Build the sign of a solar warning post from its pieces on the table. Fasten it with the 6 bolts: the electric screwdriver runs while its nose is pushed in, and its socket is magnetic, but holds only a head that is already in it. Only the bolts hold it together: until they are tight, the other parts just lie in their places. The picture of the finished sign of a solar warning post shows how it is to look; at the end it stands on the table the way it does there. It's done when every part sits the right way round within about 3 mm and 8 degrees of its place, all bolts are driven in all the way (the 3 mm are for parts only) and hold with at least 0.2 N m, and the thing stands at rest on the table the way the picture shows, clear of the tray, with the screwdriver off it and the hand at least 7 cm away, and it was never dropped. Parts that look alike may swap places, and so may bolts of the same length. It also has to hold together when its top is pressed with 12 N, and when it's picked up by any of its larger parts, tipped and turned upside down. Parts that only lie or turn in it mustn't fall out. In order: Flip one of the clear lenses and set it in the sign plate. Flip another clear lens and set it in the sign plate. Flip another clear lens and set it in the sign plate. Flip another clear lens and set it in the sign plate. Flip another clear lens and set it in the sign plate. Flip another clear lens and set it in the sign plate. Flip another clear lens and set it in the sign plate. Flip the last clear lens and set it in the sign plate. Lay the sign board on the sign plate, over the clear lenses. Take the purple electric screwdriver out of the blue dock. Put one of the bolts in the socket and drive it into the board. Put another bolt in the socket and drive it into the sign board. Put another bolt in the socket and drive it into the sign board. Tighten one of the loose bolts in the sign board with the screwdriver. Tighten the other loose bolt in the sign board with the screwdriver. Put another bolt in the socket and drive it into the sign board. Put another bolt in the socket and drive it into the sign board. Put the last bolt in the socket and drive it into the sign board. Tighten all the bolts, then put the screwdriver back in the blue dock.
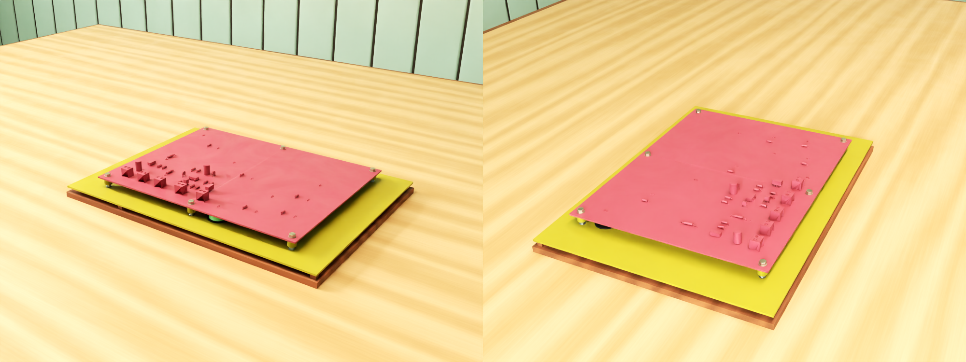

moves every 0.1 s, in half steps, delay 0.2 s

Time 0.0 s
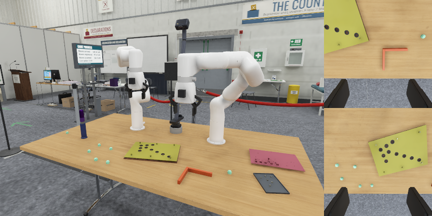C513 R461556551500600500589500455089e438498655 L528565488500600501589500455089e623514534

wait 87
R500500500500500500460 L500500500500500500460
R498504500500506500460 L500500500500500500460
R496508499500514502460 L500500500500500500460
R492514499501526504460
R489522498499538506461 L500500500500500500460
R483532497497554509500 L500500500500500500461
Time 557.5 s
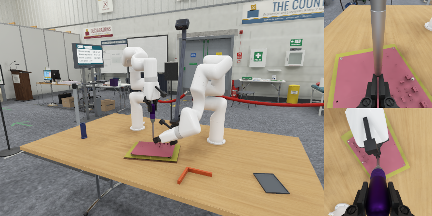C513 R485569532502600499430501429031e451498634 L489617530419543540544500590002e577503549

R500496500500540500500
R502498500502540500500
R502500500500540500500
R502500502500538500500
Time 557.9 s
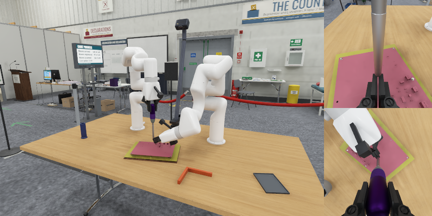C513 R485569532502600499413501451031e451498634 L489617530419543540544500590002e577503549

R500500502500538500500 L500500500
R500500500500538500500
R500500500500540500500
R502500500500540500500
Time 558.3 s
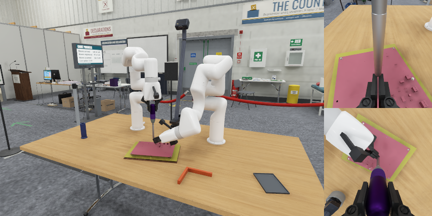C513 R486569532502600498403501476031e451498634 L489617530419543540544499590002e577503549

R500500500500538500500
R502500500500538500500
R500500500500540500500
R502500500500540500500
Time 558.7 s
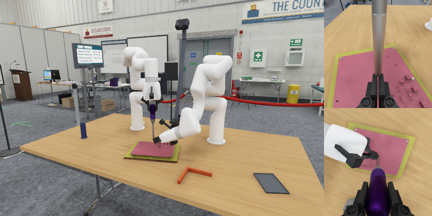C513 R486569532501600498400501504031e451498634 L489617530419543540544499590002e577503549

R500500500500538500500
R500500500500530500500
R500500500500516500500
hold
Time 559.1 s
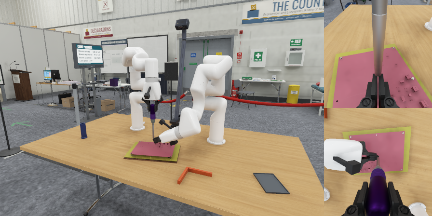C513 R486569532500600498405501531031e451498634 L489617530419543540544499590002e577503549

hold
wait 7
L500500500500500500514
L500500500500500500505
hold
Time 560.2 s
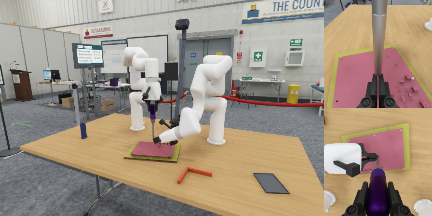C513 R486569532500600498406501535031e451498634 L489617530419543540544499590002e577503549

hold
hold
hold
hold
hold
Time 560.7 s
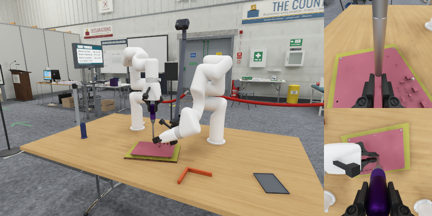C513 R486570532500600498406501535031e451498634 L489617530419543540544500590011e577503549

R500492500 L504500497
R502484502 L511500494
R502476500 L520500488
R502474500 L526500485
R500480500 L522498488
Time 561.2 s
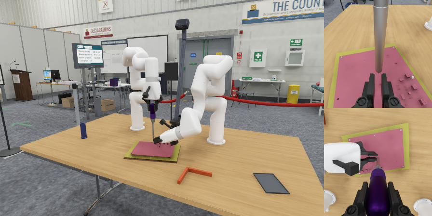C513 R486567532500600498406501535031e451498634 L491617529419543540544499590011e578503549

L513498494
R500496500 L504500499
hold
hold
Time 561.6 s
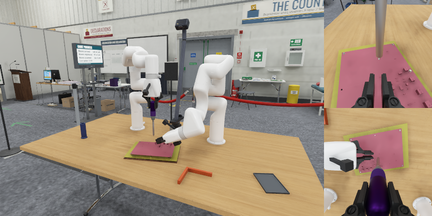C513 R486565532500600498406501535031e451498634 L495617527419543540544500590011e579502549

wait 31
R498498498 L502500498
R497502492 L507500495
R495510481 L515500491
R494520465 L528496485
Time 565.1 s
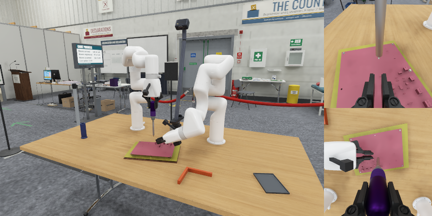C513 R486565531500600498406501535031e451498634 L495617526419543540544500590011e579502549

R491526451 L537488481500500500540
R491534439 L552474473500500500540
R490540433 L560460471500502500540
R491544437 L567448466500500500540
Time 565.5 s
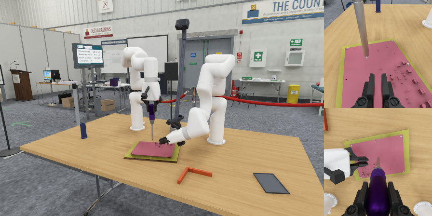C513 R484572521500600499406501535031e451500625 L504614522419543540544500590023e582501551

R493544446 L571436465500500500540
R494540465 L571428465500502500540
R496532476 L573420463500502500535
R498520488 L569418468
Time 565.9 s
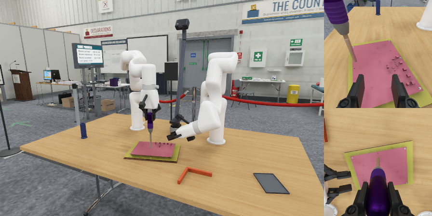C513 R483580512500600499406501535031e451504614 L516602516419543539543500590055e590498562

R502512498 L567416464
L567414464
L567416464
R500496500 L569416464
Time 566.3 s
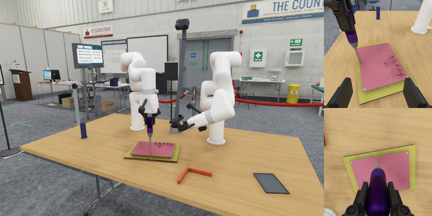C513 R483583510500600498406501535031e451505612 L530586510419543539544500590081e594497571

L569416466
L565418464
L559426465
L552438471
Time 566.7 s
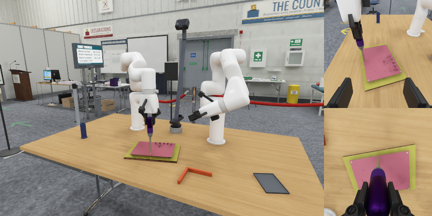C513 R483583510500600498406501535031e451505613 L544569503419543539544501590081e596497574

L543450478
L530464487
L519476491
hold
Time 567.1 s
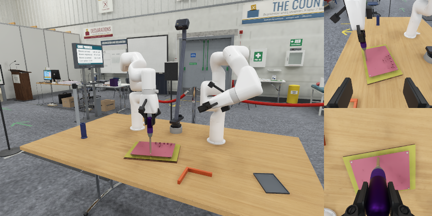C513 R483583510500600498406501535031e451505613 L553558498419543540544500590081e597497573

L504496497
hold
hold
hold
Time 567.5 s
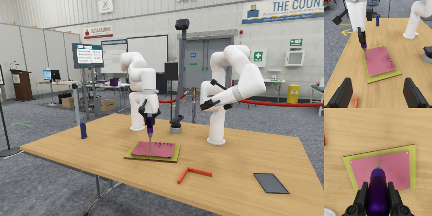C513 R483583510500600498406501535031e451505613 L554557498419543540545500589081e597497572

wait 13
R500500500
R500504502
R499506504
R499504504
hold
hold
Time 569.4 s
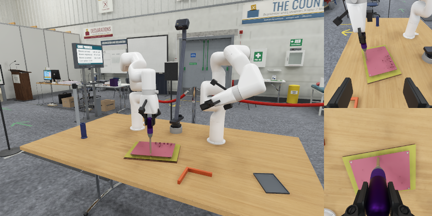C513 R483584511500600498406501535031e451505613 L554557498419543540545500589081e597497572

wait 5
R500500500
R500504500
R500506500
R500506500
R500502500
